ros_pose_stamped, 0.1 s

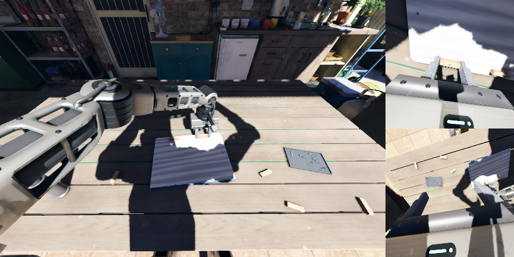R 280 -290 436, 0 0 -100, 0 100 0, 110. L 504 -40 20, -1 0 -100, -13 99 0, 46. Base. Head 1 47. Camera 119 1 479, 68 1 -73, 2 -100 0
right_pose: {position: {x: 0.2801, y: -0.2898, z: 0.4365}, orientation: {x: 0.000, y: 1.000, z: 0.000, w: 0.002}}
right_gripper: {position: 0.1100}
left_pose: {position: {x: 0.5043, y: -0.0395, z: 0.0203}, orientation: {x: 0.064, y: -0.998, z: 0.000, w: 0.003}}
left_gripper: {position: 0.0463}
base: {forward: 0.0000, left: 0.0000, turn_left: 0.000}
head: {pan: 0.016, tilt: 0.821}

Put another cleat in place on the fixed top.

right_pose: {position: {x: 0.2806, y: -0.2899, z: 0.4363}, orientation: {x: 0.000, y: 1.000, z: 0.000, w: 0.002}}
left_pose: {position: {x: 0.5043, y: -0.0394, z: 0.0177}, orientation: {x: 0.064, y: -0.998, z: -0.002, w: 0.003}}
left_gripper: {position: 0.0365}
head: {pan: 0.016, tilt: 0.819}
